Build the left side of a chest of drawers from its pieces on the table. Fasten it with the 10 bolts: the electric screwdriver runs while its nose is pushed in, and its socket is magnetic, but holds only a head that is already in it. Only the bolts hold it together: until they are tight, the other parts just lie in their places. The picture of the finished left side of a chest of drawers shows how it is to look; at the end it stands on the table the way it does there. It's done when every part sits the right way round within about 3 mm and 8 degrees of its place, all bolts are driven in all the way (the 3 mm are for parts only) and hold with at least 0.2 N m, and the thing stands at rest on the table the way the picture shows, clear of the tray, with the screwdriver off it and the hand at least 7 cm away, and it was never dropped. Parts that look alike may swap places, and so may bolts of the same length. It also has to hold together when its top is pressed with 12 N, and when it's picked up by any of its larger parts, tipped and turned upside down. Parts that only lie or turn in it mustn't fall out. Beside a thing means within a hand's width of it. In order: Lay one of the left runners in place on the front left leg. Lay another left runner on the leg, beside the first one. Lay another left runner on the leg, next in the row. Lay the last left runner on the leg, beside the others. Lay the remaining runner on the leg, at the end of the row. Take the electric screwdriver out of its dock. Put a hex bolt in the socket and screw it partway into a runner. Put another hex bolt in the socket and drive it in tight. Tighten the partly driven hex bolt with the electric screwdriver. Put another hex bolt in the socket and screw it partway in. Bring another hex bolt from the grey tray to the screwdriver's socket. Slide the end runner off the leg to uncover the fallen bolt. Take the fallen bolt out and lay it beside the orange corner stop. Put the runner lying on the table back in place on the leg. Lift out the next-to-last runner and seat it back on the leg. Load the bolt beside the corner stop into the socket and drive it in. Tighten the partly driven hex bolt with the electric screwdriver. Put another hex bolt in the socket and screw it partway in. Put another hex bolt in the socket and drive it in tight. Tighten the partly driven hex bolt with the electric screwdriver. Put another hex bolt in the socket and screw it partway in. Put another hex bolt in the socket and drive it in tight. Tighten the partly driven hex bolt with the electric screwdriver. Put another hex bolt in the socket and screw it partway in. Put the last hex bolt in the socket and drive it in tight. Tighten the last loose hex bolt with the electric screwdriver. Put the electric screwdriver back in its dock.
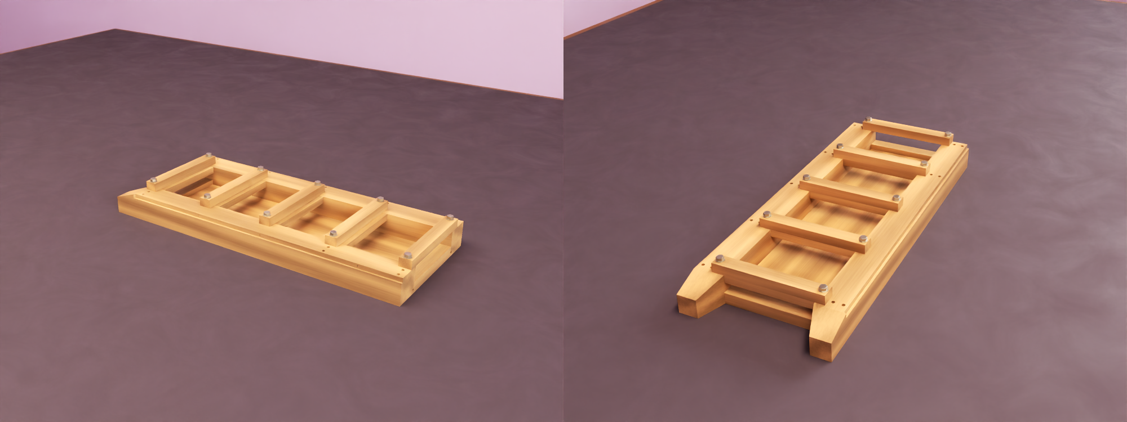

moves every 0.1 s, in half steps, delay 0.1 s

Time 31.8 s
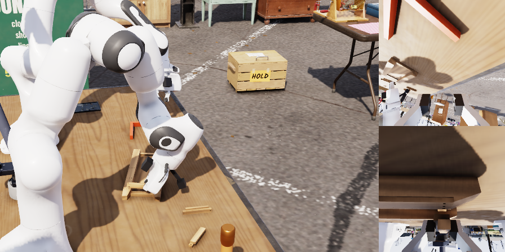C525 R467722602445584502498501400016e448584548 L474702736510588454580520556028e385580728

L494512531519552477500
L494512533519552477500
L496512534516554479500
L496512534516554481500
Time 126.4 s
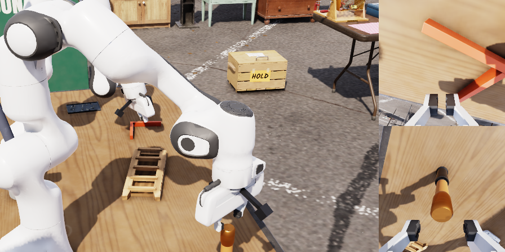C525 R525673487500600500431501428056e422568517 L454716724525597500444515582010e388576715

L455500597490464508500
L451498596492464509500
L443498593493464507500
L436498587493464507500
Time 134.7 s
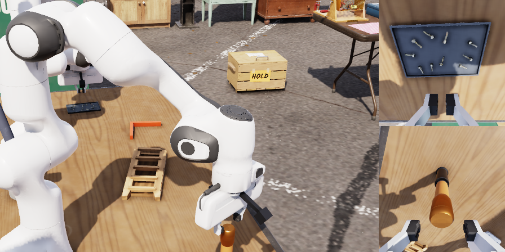C525 R524678487500600500431500428056e424569516 L378715788500600501403500477010e357572725

R500540500 L503502496500546500500
R500532500 L501502494500554500500
R500522500 L499502494498560500500
R500516500 L501502496500562500500
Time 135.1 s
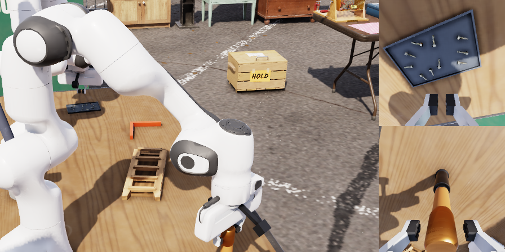C525 R524685488500600500431500428056e428570514 L378715787500600500401500516010e356572725

R500508500 L501504496500560500500
L501502496500560500500e487502504
R500500500498500500460 L501502496500560500500
R500500500500500500460 L499502496500560500500
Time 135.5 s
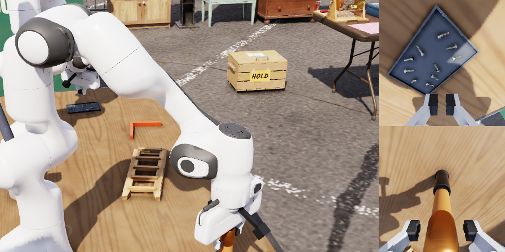C525 R524686488501600500431500428050e429570513 L378716786499600501419499559010e354573726

R500500500500500500460 L501504494498560500500
R500500500500500500464 L501502496498560500500
L501502496500560500500
L501504496500560498500
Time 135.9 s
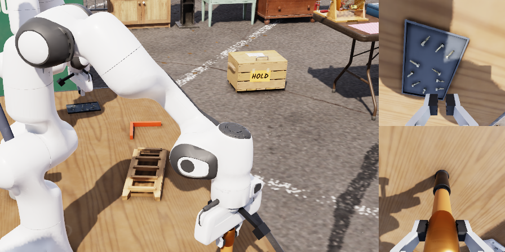C525 R524686488500600500431500428035e429570513 L379716786499600500455499589010e352573727

L501506494500560500500
L501504494500560500500
L501502496500560500500
L501504496498560500500e480504506
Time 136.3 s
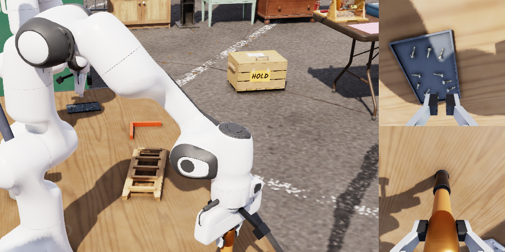C525 R524686488500600500431500428035e429570513 L379717785499600500500500600010e351574728

L501504496498560500500
L499504496500560498500
L499502496500560498500
L499504496500560500500
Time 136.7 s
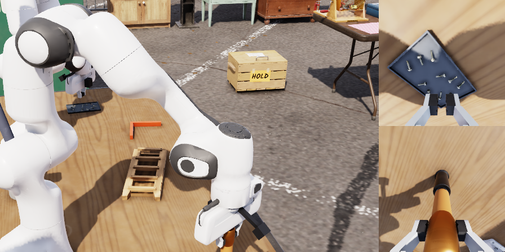C525 R524686488500600500431500428035e429570513 L379718784500600500545500589010e347574729

L501506496500560500500
L501506494500560500500
L501504494500560500500
L501502496500560500500
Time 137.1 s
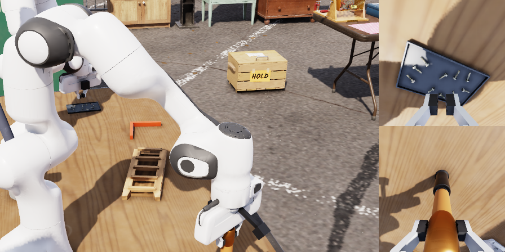C525 R524686488500600500431500428035e429570513 L379719783499600500580500559010e345575730

L501504496498560500500e477506506
L501504496498560498500
L501508496500556498500
L500514498500548500500
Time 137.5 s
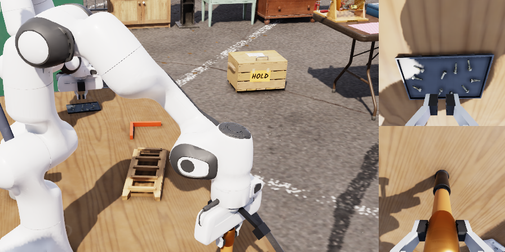C525 R524686488501600500431500428035e429570513 L379720782500600500598500518010e340577732

L500520498500538500500
L500524498500524500500
L503524496500512500500
L500520498
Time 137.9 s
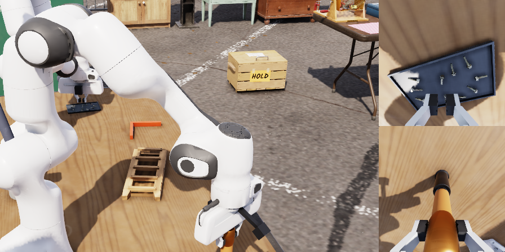C525 R524686488501600500431500428035e429570513 L380725781500600500600500497010e338581737

L498514500500500500500
hold
hold
hold
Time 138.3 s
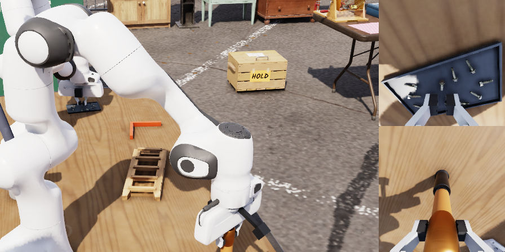C525 R524686488500600500431500428035e429570513 L379727781500600500600500497010e337582739

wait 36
L502502500
L502506502500502500500
L500510502
L500510500500502500500
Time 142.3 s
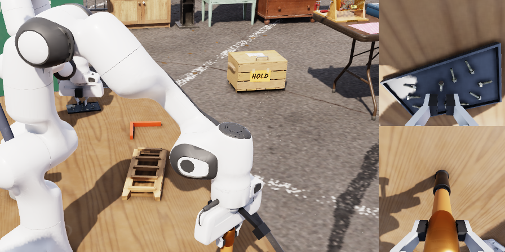C525 R524686488500600500431500428035e429570513 L380728782500600500600500496010e337583740

L500510500
L500508500
L500506500
L500504500
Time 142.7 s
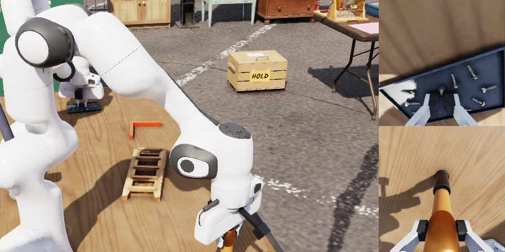C525 R524686488500600500431500428035e429570513 L380730781500600500600500495010e337584742

hold
L500502500
hold
L500502500
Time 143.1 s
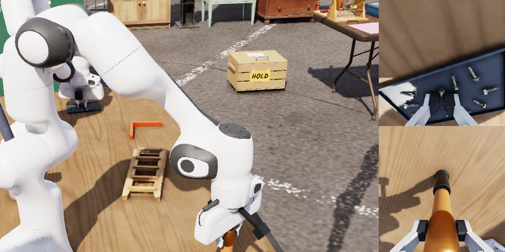C525 R524686488500600500431500428035e429570513 L380730781500600500600500495010e337585743

hold
L500502500
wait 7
Le561486500
hold
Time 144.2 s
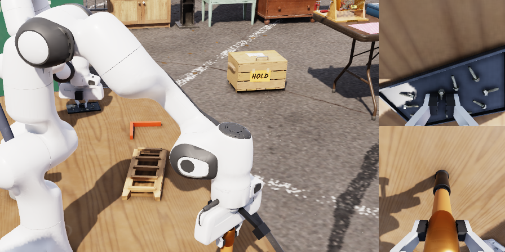C525 R524686488501600501431501428035e429570513 L380730781500600500600500495010e342584743

hold
R500500500 L498502500
R500500500
hold
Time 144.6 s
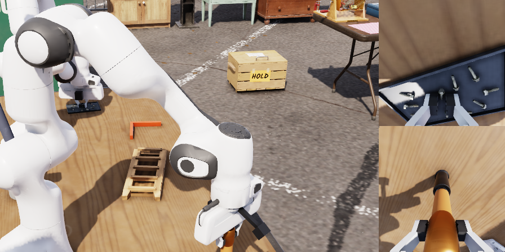C525 R524686488501600500431501428035e429570513 L380730781500600500600500495010e344583742

R500500500 L500502500
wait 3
L500500500
L500498500
L500496500
hold
L500500500
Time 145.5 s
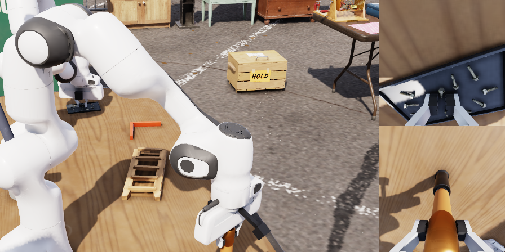C525 R524686488501600500431500428035e429570513 L380730781500600500600500495010e344583742

L500502500
hold
hold
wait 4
Le520496500
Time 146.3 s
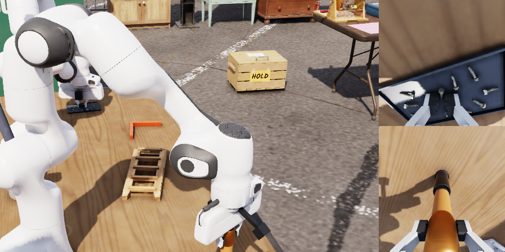C525 R524686488501600500431500428035e429570513 L380730781500600500600500495010e344583742

hold
hold
hold
hold
hold
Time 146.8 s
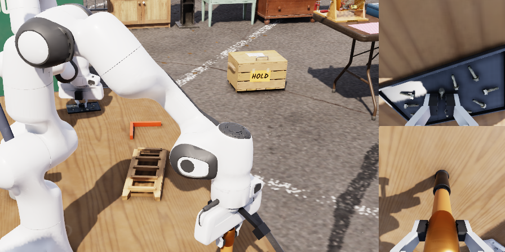C525 R524686488501600500431500428035e429570513 L380730781500600500600500495010e347582742

hold
hold
hold
L500500500500500500490
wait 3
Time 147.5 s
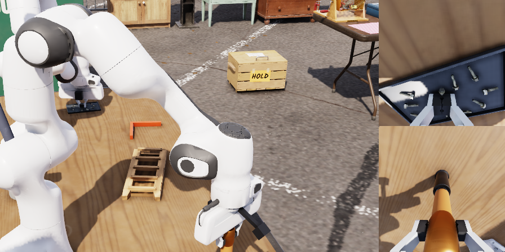C525 R524686488501600500431500428035e429570513 L380730781500600500600500495002e347582742

hold
L500496500
L500492500
L500482500
L500472500
L500476500
